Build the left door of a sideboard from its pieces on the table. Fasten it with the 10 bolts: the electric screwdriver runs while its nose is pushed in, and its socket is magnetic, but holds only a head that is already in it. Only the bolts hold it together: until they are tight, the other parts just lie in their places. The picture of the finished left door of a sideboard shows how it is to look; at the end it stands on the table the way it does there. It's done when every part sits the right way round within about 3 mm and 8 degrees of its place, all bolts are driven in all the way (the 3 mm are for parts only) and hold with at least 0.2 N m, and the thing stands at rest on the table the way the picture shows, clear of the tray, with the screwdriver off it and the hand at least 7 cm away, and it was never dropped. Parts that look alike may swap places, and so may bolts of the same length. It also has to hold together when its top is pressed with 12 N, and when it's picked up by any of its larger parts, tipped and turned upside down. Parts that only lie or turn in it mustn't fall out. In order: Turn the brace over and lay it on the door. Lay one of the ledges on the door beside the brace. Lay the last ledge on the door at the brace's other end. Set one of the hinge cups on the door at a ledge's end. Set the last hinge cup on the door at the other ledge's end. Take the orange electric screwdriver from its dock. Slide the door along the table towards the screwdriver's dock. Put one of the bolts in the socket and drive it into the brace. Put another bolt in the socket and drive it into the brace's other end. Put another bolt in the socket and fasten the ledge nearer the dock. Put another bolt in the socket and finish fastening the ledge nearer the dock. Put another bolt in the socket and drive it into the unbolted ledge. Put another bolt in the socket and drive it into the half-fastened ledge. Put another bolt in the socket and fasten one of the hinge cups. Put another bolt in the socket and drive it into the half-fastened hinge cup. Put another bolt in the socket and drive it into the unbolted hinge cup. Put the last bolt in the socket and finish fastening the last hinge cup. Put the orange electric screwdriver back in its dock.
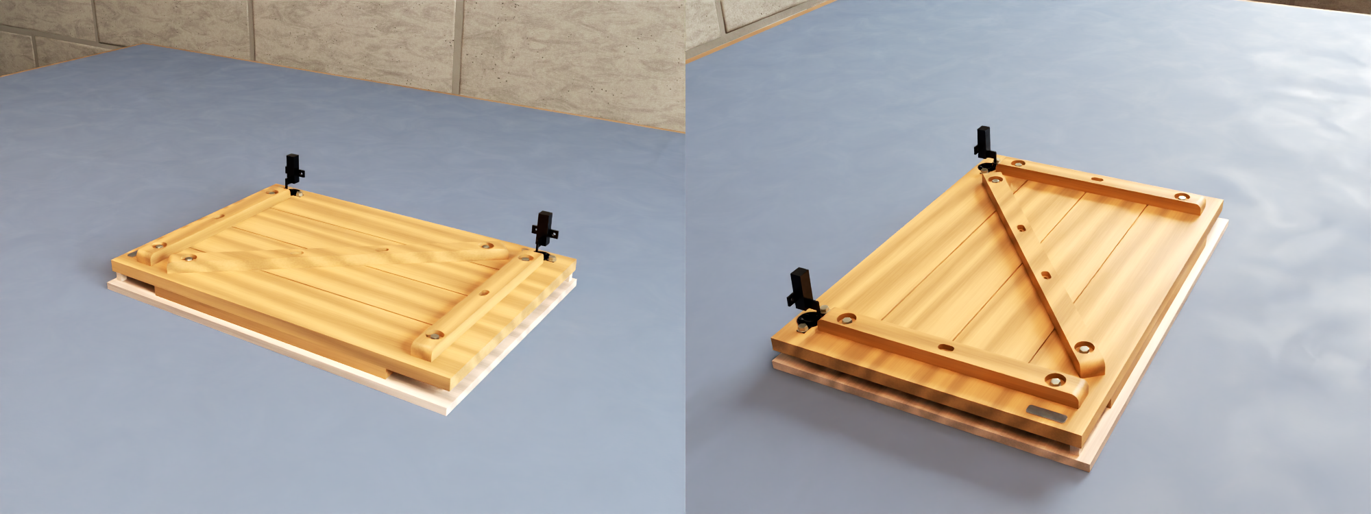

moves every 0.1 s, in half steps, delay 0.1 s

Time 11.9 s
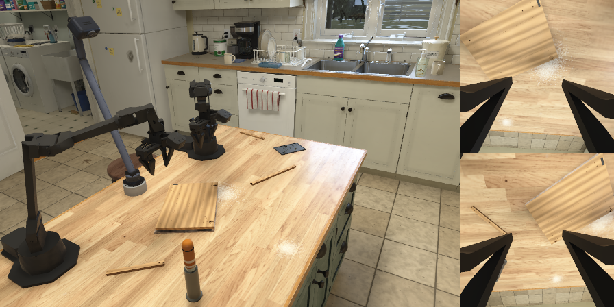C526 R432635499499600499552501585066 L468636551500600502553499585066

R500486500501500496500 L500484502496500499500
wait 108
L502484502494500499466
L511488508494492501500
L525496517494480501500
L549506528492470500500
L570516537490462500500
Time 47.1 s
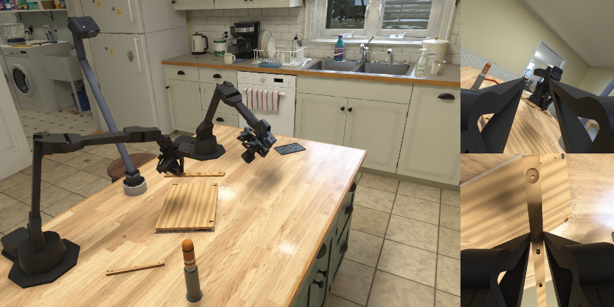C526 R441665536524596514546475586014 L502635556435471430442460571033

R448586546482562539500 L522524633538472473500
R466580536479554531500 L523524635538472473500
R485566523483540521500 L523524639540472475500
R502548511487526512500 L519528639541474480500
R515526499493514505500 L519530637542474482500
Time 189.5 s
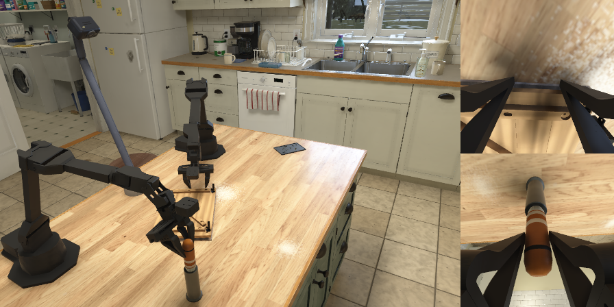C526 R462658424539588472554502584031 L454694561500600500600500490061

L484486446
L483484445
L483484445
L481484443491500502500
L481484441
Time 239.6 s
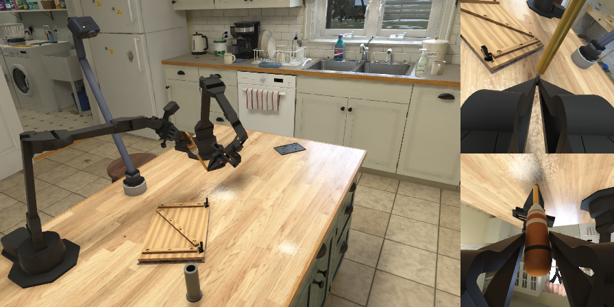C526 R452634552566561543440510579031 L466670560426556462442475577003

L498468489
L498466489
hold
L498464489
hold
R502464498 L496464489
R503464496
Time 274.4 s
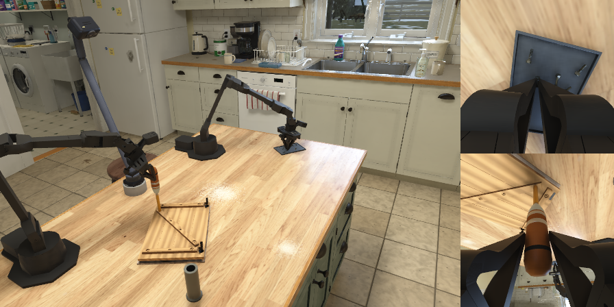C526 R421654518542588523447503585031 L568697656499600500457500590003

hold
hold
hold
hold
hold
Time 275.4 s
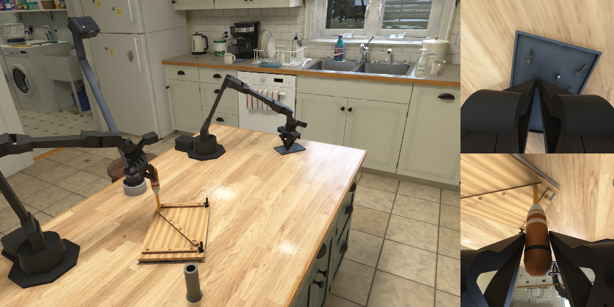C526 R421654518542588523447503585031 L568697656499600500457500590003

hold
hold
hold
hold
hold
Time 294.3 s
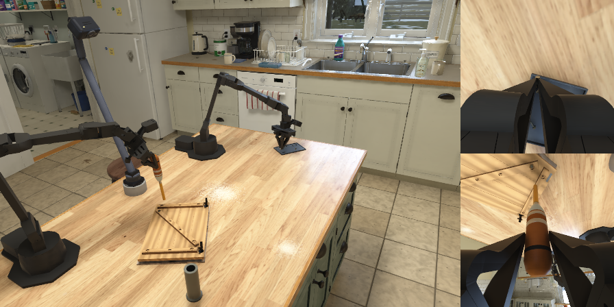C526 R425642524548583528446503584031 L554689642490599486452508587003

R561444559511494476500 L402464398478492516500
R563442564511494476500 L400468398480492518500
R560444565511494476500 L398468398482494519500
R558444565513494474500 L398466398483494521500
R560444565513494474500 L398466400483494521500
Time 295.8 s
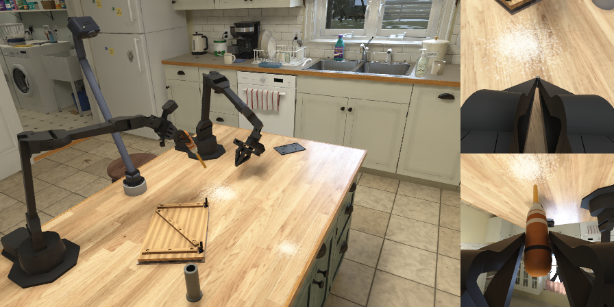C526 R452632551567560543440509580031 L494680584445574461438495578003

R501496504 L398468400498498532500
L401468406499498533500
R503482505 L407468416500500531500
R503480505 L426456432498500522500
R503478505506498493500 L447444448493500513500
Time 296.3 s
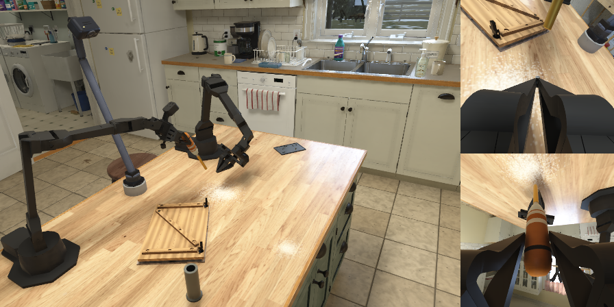C526 R452634552567561543440509579031 L472676566429559462441478577003

R503476505506498493500 L468446465
L482454476
L491460482
L495464485492500498500
R500470498 L497466487
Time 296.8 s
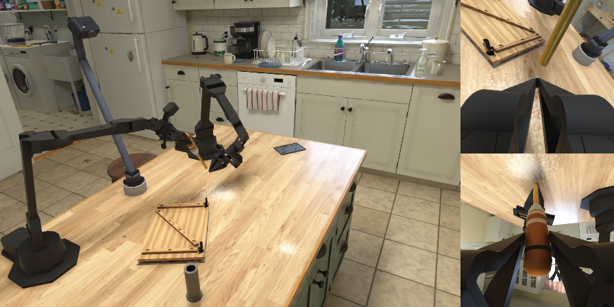C526 R452634552567560544439509579031 L468672562427556462441476577003

R500462498506500493500 L498468487
R501460496
hold
hold
hold
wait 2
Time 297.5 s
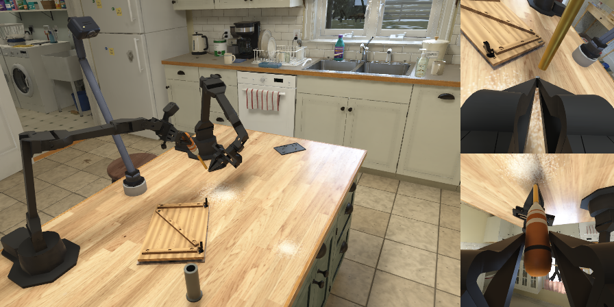C526 R452634552567560544439509579031 L467671561427556462441476577003

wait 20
L500472492492500498490
hold
L498470489
L496468489
L496466489
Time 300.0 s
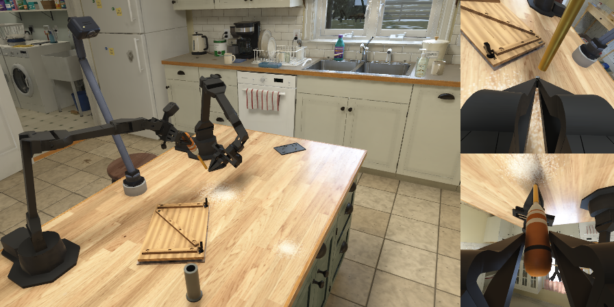C526 R452634552567560544439509579031 L467671561427556462441476577002

L496464489
L498464487
L500464488
L500464490
L498464489
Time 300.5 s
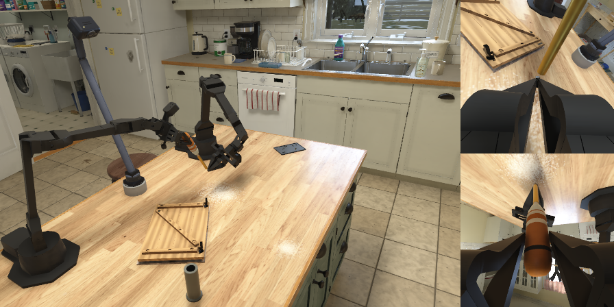C526 R452634552567560544439509579031 L467670560426556462441476577002

hold
L498466491
L500466492
L500466492
hold
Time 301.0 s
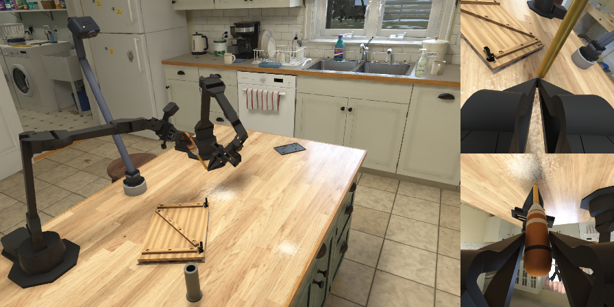C526 R452634552567560544439509579031 L466669560426556462441476577002

R501460496 L498468491
R501462494
R504462493 L496468491
R504462491 L496470489
R504462489 L494470489
R505460487 L494470489491500496500
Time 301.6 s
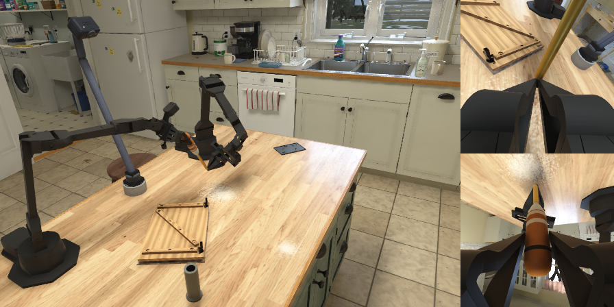C526 R452634552567560544439509579031 L466669560426556462441476577002

R505460487 L494470489485506493500
R505460485 L494470489476512489500
R505460487 L492468490466518485500
L492468490463522482500
R504460489 L492466490463522482500
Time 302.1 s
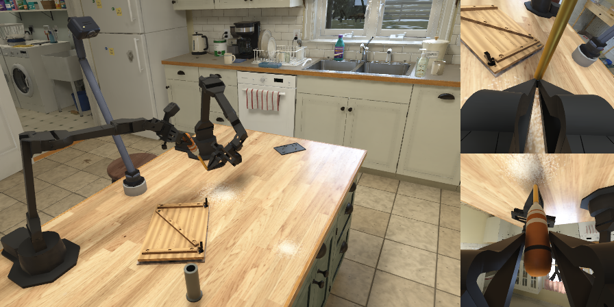C526 R453634551566560545439508579031 L466669559427556461445486583002

R502462492 L494464491464522485500
R501462496 L494464491470518486500
R500460498 L495464493478514489500
R500462498
hold
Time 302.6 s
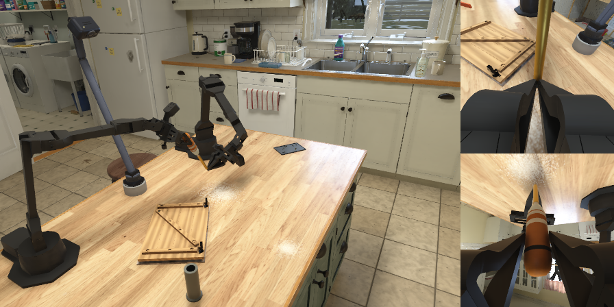C526 R452634552567560545439508579031 L466669559427556461455503589002

hold
hold
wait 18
R501448496506500491500 L499480494492500498500
R496424497508500489500 L504498499496498499500
R495414497509502487500 L508508502498498502500
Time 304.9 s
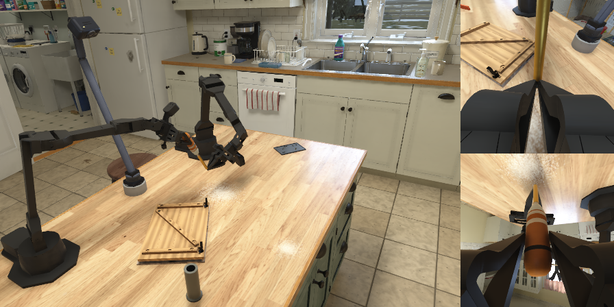C526 R452634552567560545439509579031 L466668559427556462456505590002

R495412497 L509516504
R498426500509500487500 L511516504502498500500
R499454504506500491500 L508510502
R501474504503500495500 L511506504
R499486504 L522508511
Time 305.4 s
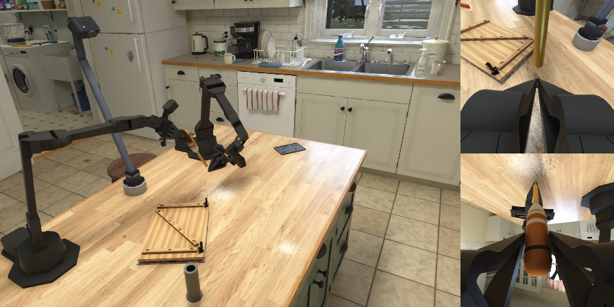C526 R452631552567559544440509580031 L467671560427556462456504590002

R500492502 L540508516514486509500
R500496502 L553504519538466522500
L539496510544460525500
R500486502 L504488491529472516500
R500484502 L476478479
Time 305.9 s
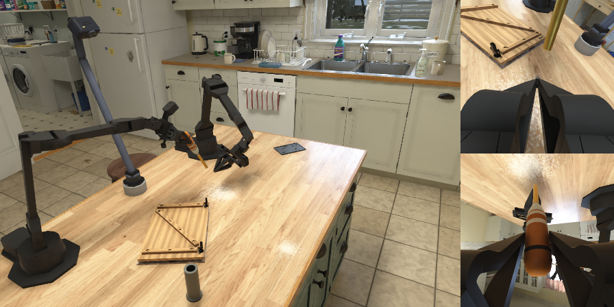C526 R452633552568559544440509580031 L474673563427556460442481579002

R499484504 L462468476
L468464479
L483462484
L492464488
L496466489
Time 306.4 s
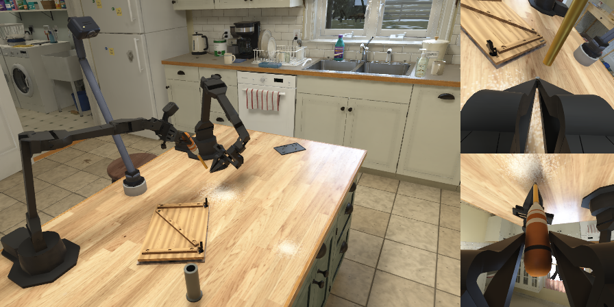C526 R452634552568559544440509580031 L469672561427556462441476577002

R502476502
R500468502 L498470489
R500464502
R500462502506498493500
R502462502
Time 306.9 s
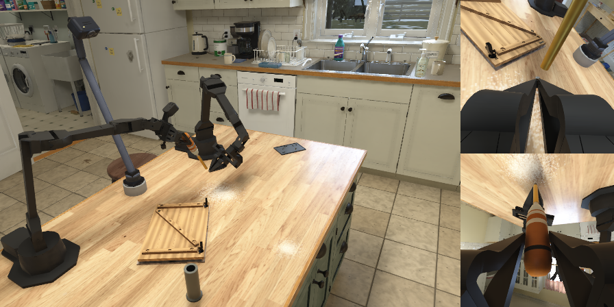C526 R452634552567560544440509580031 L468671560427556462441476577002

hold
R502464500506500493500
hold
hold
hold
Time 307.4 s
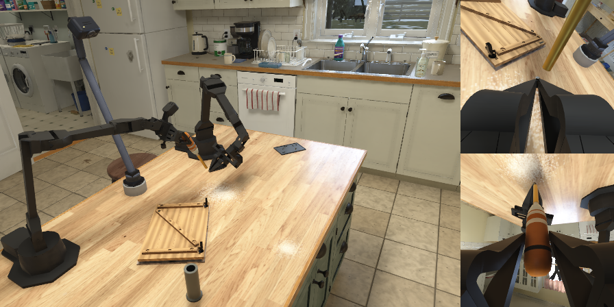C526 R452634552567559545440509579031 L468671560427556462441476577002

hold
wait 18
L500470492
L498468491
L495466493
L493466493
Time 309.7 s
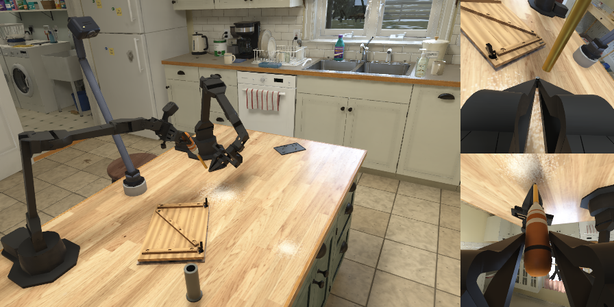C526 R452634552567559545440509579031 L468671560427556461441476577002

L493464493
L493464493
L495464493
L496466491
L498468491
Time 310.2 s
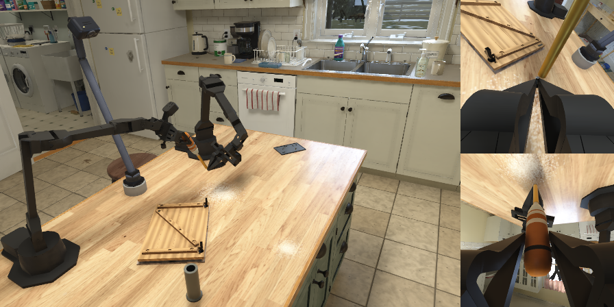C526 R452634552567559545440509579031 L467669560427556461441476577002

L498468491
hold
L498466491
hold
L498466491
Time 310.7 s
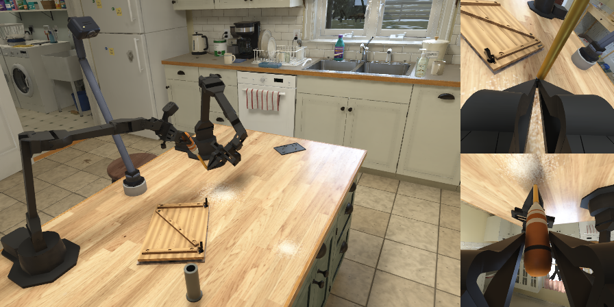C526 R452634552567559545440509579031 L466668560427556461441476577002

R502464498 L498466491
hold
R503464496 L496466489
R505464495
R506464491 L494466489
R506464489 L492466490
R506464489 L490466490487504495500
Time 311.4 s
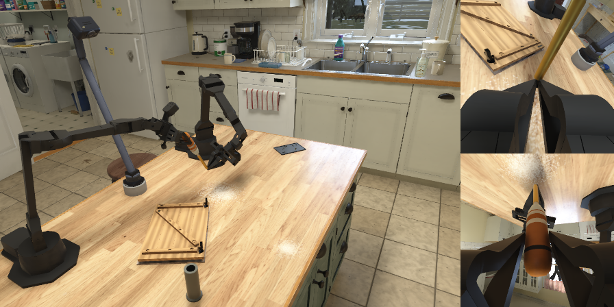C526 R452634551567559545440509579031 L466668560427556461440476577002

R507464487 L490468490479510492500
L490466490470516486500
L490466490463522482500
R504462491 L490464490463524482500
R504464493 L489464492463524482500
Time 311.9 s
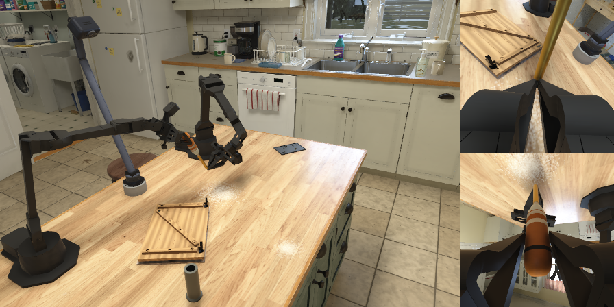C526 R452634551567559545439508579031 L466668560428557461447491585002

R503464496 L491462492468520485500
R500464498 L493462493474516489500
L493464493481510492500
hold
hold
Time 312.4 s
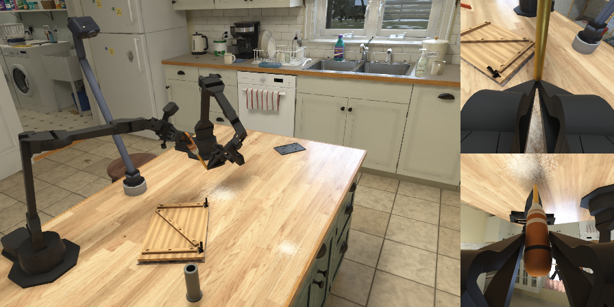C526 R452634552567559545440508579031 L466668560427557461455504589002

hold
hold
hold
hold
hold
hold
hold
hold
hold
hold
hold
hold
hold
hold
hold
hold
hold
hold
hold
hold
hold
hold
hold
hold
hold
hold
hold
hold
hold
hold
hold
L493466493
hold
hold
hold
hold
hold
hold
L493466493490502498500
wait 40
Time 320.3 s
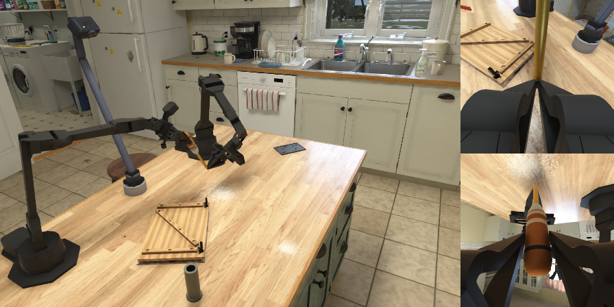C526 R452633552567559545440509579031 L466667559428557461455505589002

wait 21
R503468496
hold
hold
hold
hold
hold
hold
hold
hold
hold
hold
R503474496505504495500 L493468493
R500484498506512499500 L495466493
R502484500512522500500 L496464491
R504476503516530501500
R503472505518536502500 L496466491490500498500
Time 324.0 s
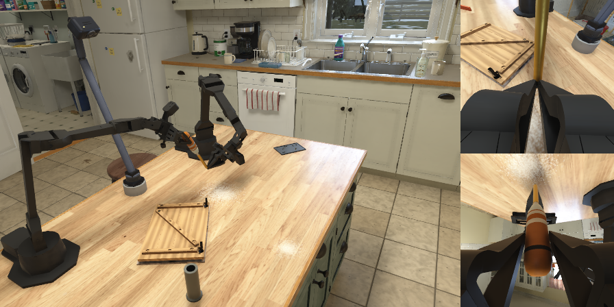C526 R452633551570558542447504584031 L466667560427557461456505589002

R503474505518540502500
R503474505518540502500
R501474504518540502500
R502476502520540502500
R502476502520542502500
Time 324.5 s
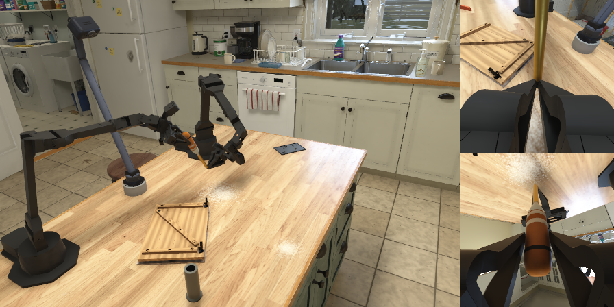C526 R453632551577558527474490596031 L466667560427557461456505589002

R502476502520542502500
R501478504520542504500
R500478502520542504500
R500478502520542504500
R500478500520542504500
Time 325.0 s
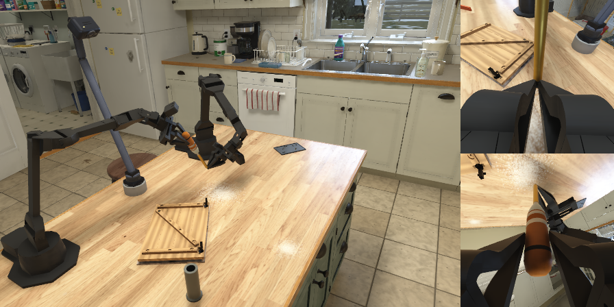C526 R453632551579560510505477597031 L466667560428557461456505589002

R498478500520542504500 L494466491
R498480500520538504500
R498480500516530503500
R500482500512520500500
hold
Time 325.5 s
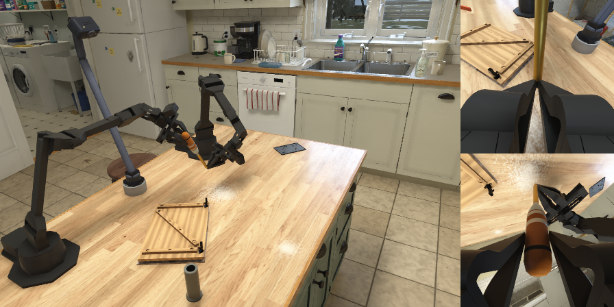C526 R452632550577564496532468589031 L466667560427557461456505590002

hold
hold
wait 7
R498474498503496495500 L494466491
R496462491502488492500 L492464490
R494458491496476489500 L491462492
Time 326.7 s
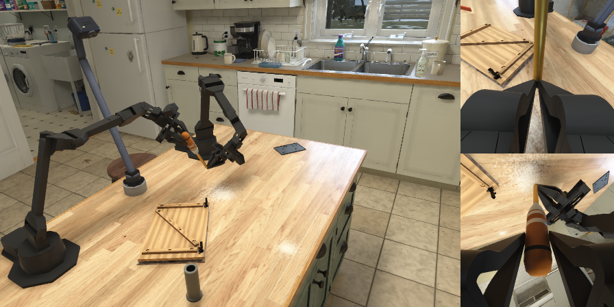C526 R452632550577564495534467588031 L466667559428557461456505589002

R494458491493466486500 L491462492490502500500
R495458493489460485500
R497462493489458485500
R497462495487458485500
R497464495487458483500
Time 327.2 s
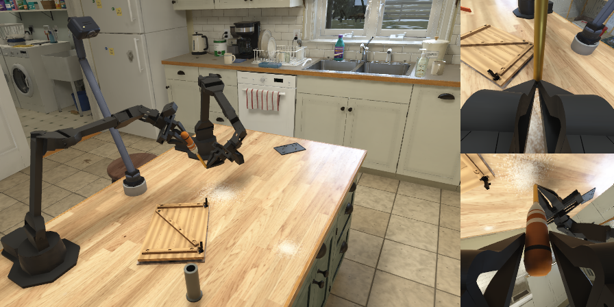C526 R452631550579561508509475596031 L465666559427556461456505590002

R497464495487458483500 L498466491
R497464495487458483500
R497462495489458485500
R497464495489458485500
R499464496489460485500
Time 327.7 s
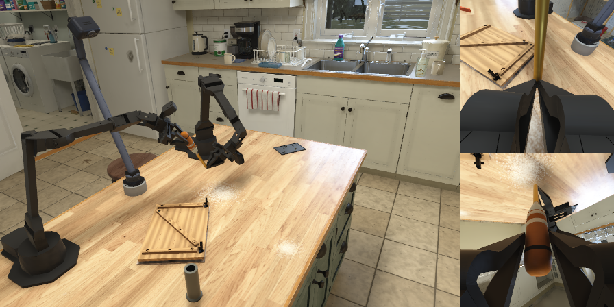C526 R452632551578557525477489597031 L466666559427556461456505590002

R499464496489460485500
R499464496491460486500
R497464495491460486500 L496466491
R499464494493464486500
R499464494494472489500 L494466491
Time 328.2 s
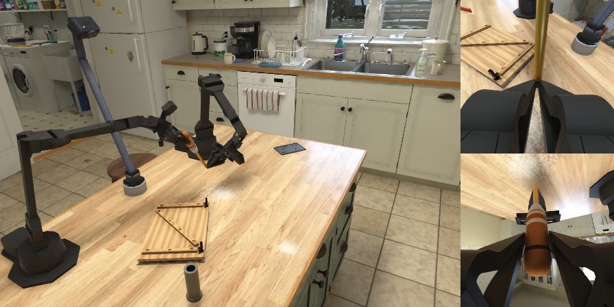C526 R451632551571557540448504585031 L466666559427556461456505589002

R500462492500482492500
R500462492504490493500
hold
hold
hold
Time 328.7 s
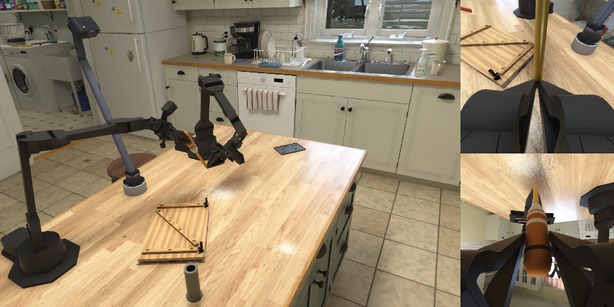C526 R452632551567558546439508579031 L466666559427556461456505589002

hold
hold
hold
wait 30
L494468491492500498514
L497470493
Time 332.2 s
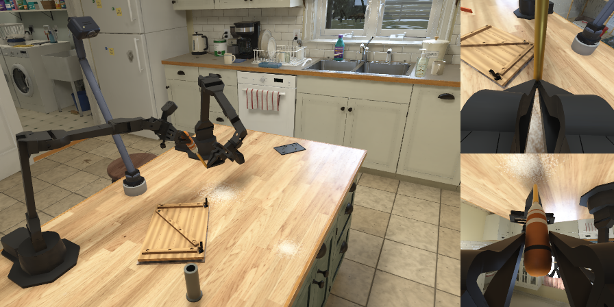C526 R452632551567558547439508579031 L466666559427556461456505589002

L499470494
hold
L503478496494500499500
L509494504496500499500
L516504509498500500500
L525510515500500502500
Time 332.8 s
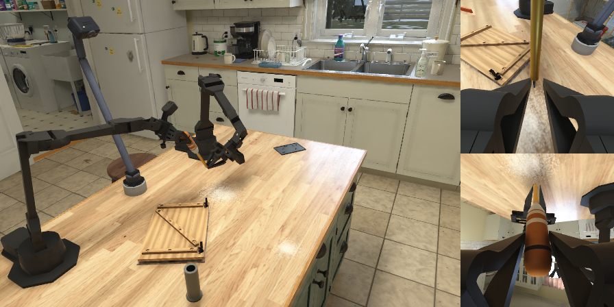C526 R452632550567558546439508579031 L467666560427556460456506589016

L529512518
L525508515
L516502511
hold
L501498504
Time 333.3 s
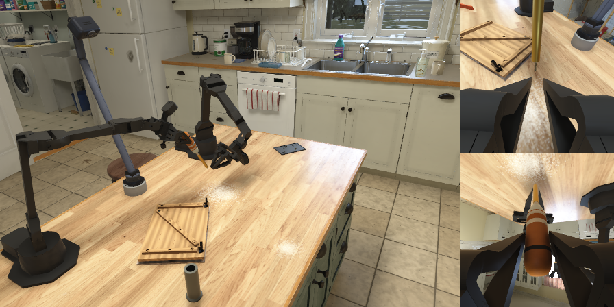C526 R452632550567558546439508579031 L471668562427556461455504589016

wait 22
R496462501
hold
hold
hold
hold
hold
hold
hold
hold
hold
hold
hold
hold
hold
hold
hold
hold
hold
hold
hold
hold
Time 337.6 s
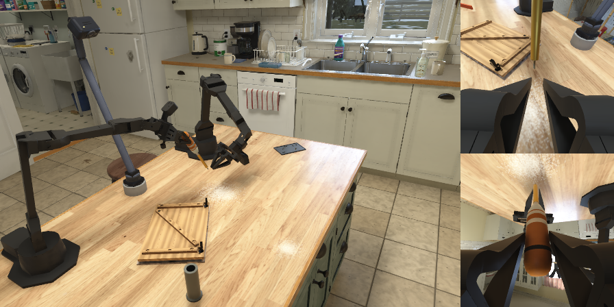C526 R452632550567558546439508579031 L471669563427556461455504589016

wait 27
R496460499 L502492498
R498446491506506493500 L509484504491504492500
R500432478507510493500 L518476510485508485497
R502426460505514495500 L541476529473516470500
R505424446505516497500 L562478545464522458497
